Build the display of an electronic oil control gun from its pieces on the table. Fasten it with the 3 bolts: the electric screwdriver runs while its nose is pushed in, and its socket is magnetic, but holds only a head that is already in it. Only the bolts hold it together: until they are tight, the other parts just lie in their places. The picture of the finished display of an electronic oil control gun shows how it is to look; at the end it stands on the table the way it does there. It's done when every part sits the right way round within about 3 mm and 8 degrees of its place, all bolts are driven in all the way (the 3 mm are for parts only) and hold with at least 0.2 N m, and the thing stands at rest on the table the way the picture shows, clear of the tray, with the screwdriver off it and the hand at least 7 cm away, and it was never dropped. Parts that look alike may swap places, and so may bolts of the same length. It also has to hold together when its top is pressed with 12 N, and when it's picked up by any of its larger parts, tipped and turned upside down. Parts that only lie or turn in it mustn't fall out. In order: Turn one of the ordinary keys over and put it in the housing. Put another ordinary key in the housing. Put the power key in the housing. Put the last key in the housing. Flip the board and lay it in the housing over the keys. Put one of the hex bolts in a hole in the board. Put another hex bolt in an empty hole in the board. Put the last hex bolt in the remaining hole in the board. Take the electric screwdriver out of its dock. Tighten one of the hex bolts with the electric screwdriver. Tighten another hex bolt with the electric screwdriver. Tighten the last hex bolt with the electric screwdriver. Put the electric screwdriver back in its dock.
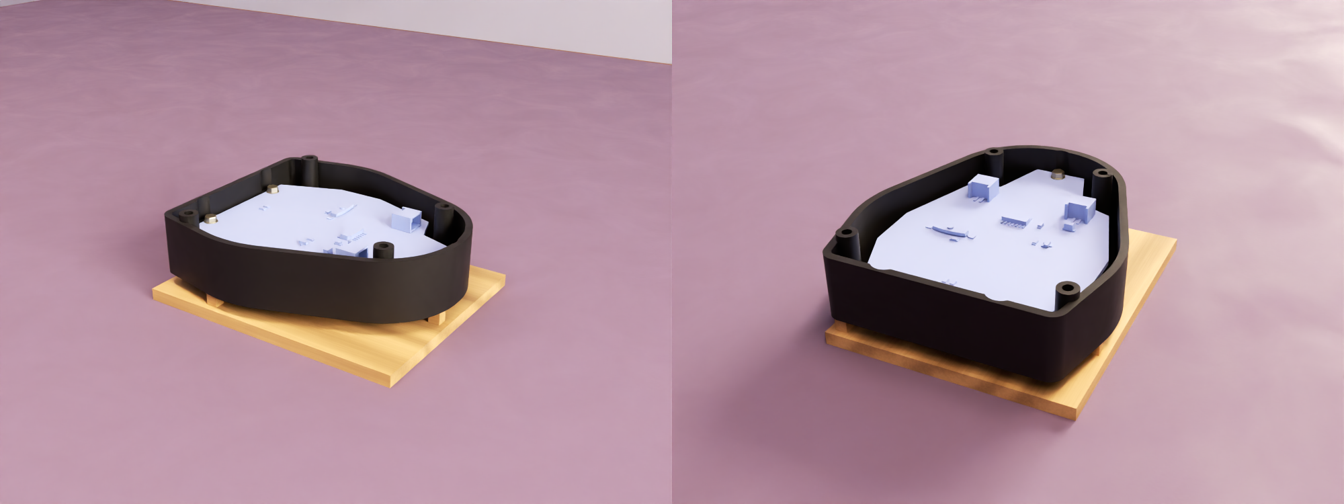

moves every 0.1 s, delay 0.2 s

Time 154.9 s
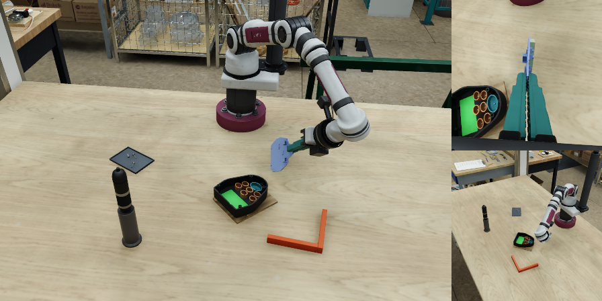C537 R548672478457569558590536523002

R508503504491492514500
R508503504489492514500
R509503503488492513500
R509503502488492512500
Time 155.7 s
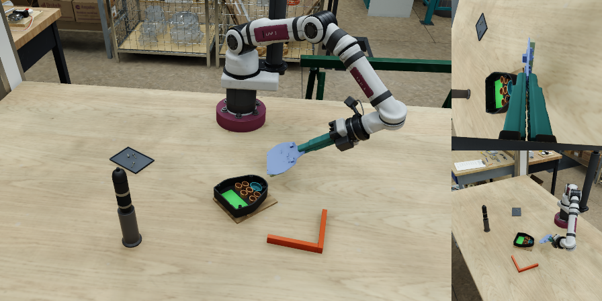C537 R554675480422558522562575522002

R509503503485493508500
R509506502486493507500
R508509502489494505500
R505514502493497503500
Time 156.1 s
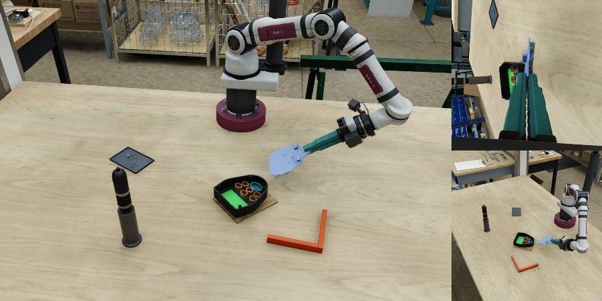C537 R558676481414550501550586510002

R501519501497499501500
R499519500
R500515500
R500509500
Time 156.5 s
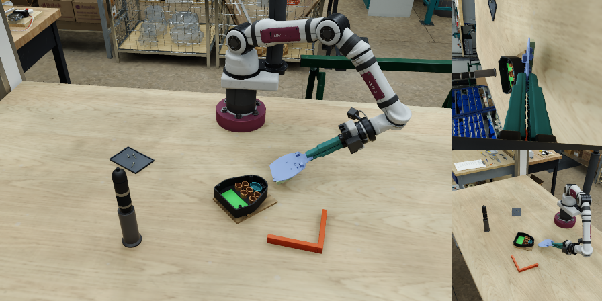C537 R560683482412547493547588504002

R500505501
hold
R500501500
hold
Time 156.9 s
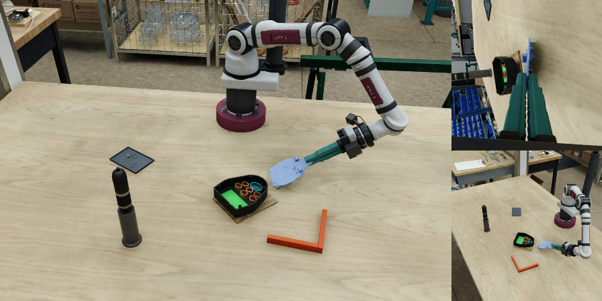C537 R560687482412547493547588505002

hold
hold
R500500500499500500514
R500500500499500500512
hold
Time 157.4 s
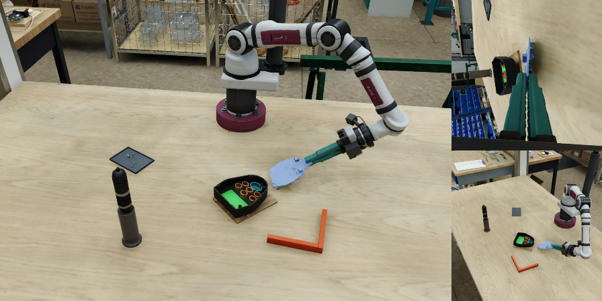C537 R560687482412547493547588504002

hold
hold
R502503500
R503506500
R505509501
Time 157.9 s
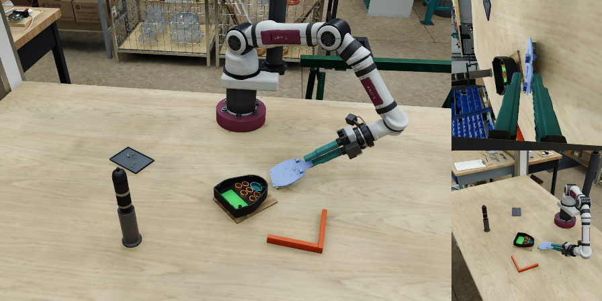C537 R560687482412547492547588504014

R506511501
R505513501
R504513500
R504513500
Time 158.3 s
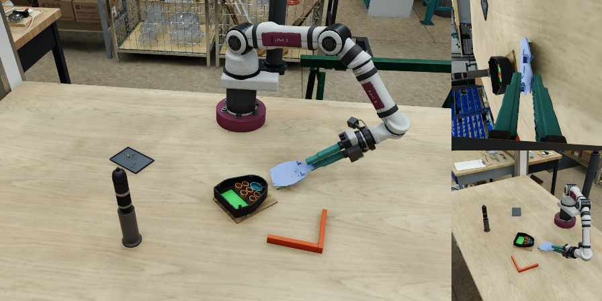C537 R562690482412547492547588504014

R504512500
R506508500
R508504500
R510502500
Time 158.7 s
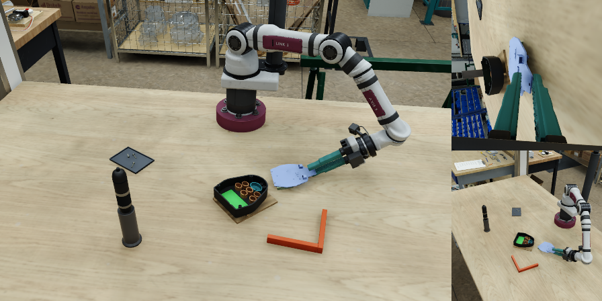C537 R563696482412547492547588504014

R510501501
R510500501
R509500500
R507500500
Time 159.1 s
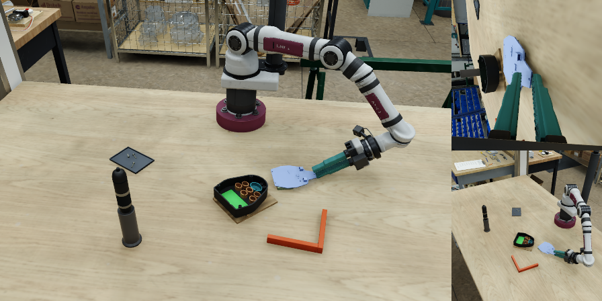C537 R567697482412547492547588504014

R505500500
hold
hold
hold
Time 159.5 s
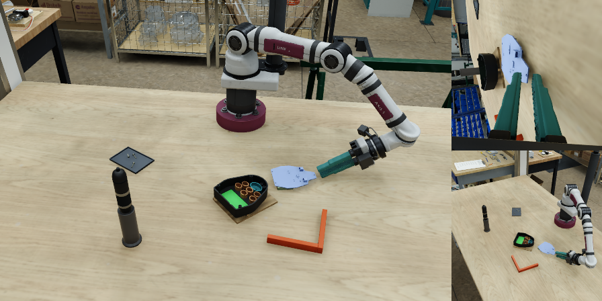C537 R570697483412547492547588504014

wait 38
R500493500
R500484501
R498482501499502497500
R495485500497505493500
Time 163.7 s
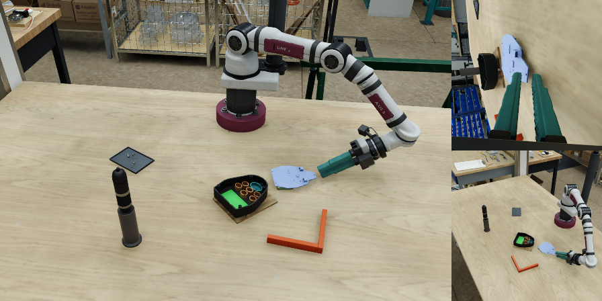C537 R570696483412547492547588504014

R493491499496509489500
R493496499495511487500
R493499500494512486500
R493499500493513486500
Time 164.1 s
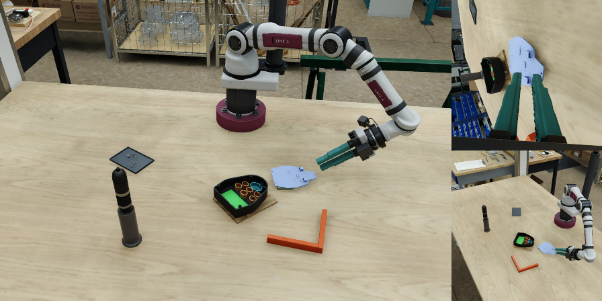C537 R569690482417555496555583497014

R494500500493513487500
R495500500493514488500
R495500500494514488500
R495500499494514488500
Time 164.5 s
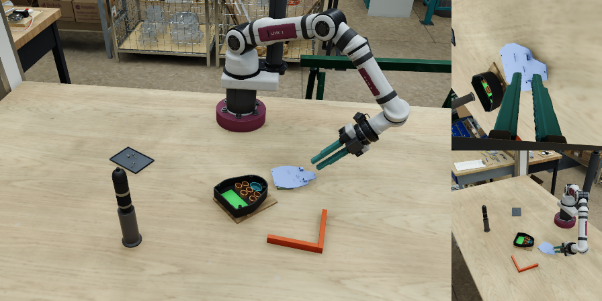C537 R566690482429571504569570479014

R495500499493515489500
R495500499493515489540
R496501499494515490540
R496501500494516490540
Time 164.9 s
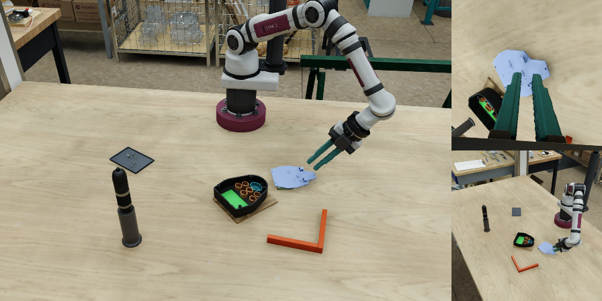C537 R564690482444583510573554458014

R495501500494516490540
R495501500493516491532
R495501500493516491500
R496501500494516492500
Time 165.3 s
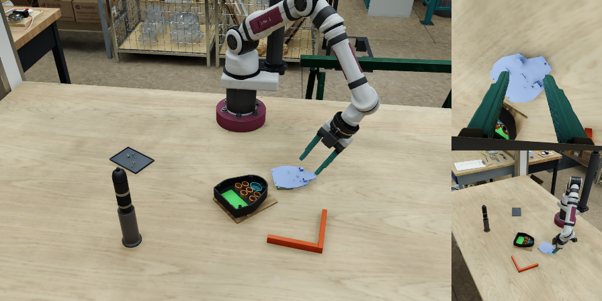C537 R562690482460591513568538437054

R496501500494516492500
R496501500494517492500
R496501500494517492500
R496501499494517493500
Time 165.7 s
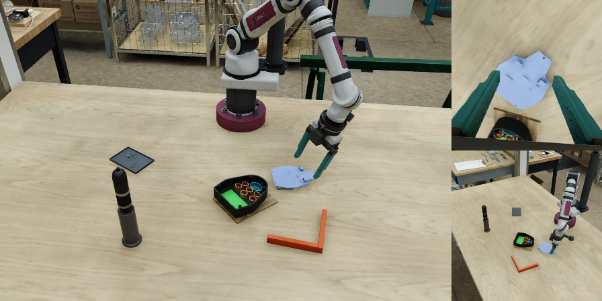C537 R560691482475596512554524419071

R496501499494517493500
R496500500494517493500
R496500500494517493500
R497501500494516494500
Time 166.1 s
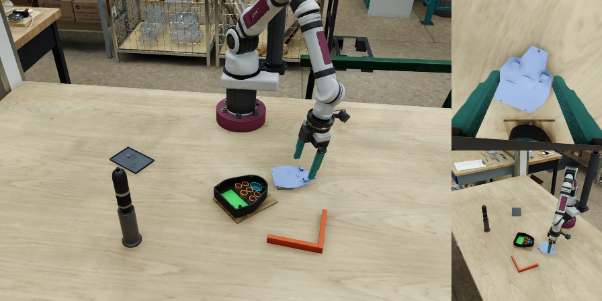C537 R558691481489599507534511407071

R498501500496512496500
R499501500497508497500
R499500500498505498500
hold
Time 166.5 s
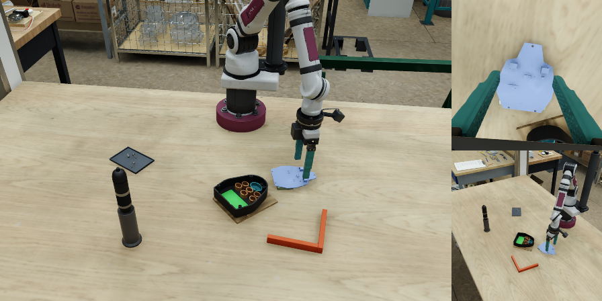C537 R557692481498600501513501401071

hold
hold
hold
hold
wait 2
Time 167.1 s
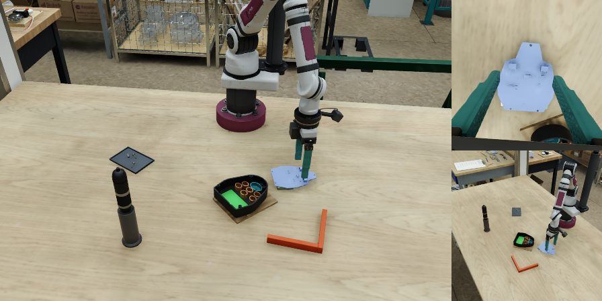C537 R557692481500600499509499400071

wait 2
R500502500
R500507499
R500512499
R500513499
R500511499
R500508499
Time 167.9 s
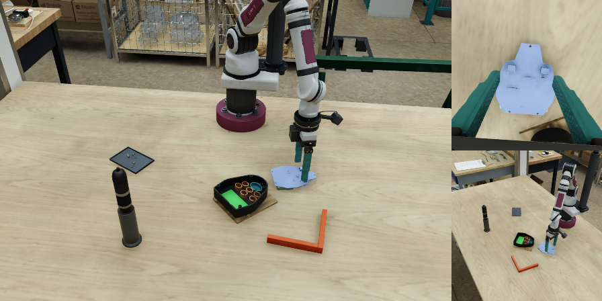C537 R557694481500600500508500400071

hold
R500501500
R500500500500500500460
R500500500500500500460
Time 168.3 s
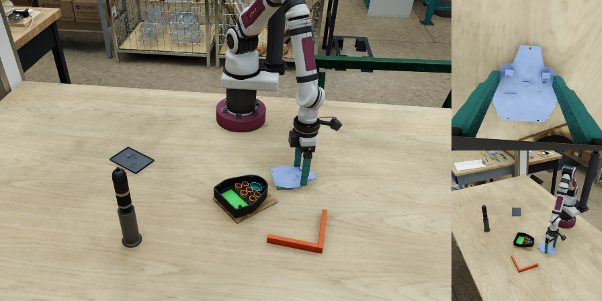C537 R557698481500600500508500400071

R500500500500499500460
R500500500500500500490
R500500500500500500490
R500500500500500500490
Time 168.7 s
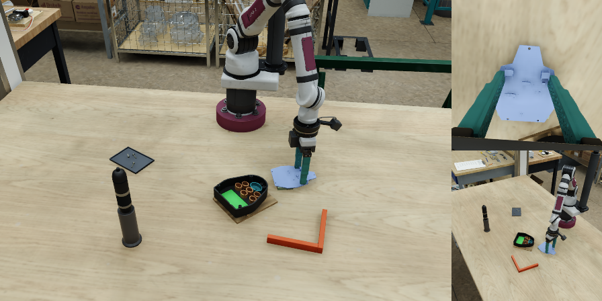C537 R557698481500600500509500400058

hold
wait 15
R500497500
R501488500
R497477498500498500500
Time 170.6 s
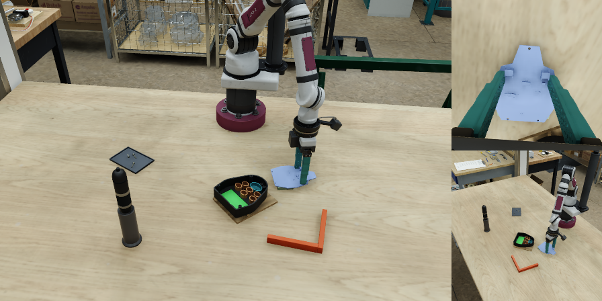C537 R557698481500600500509500400058

R488467495500495500500
R478463490501491501500
R468463483501487501500
R462470478500483501500
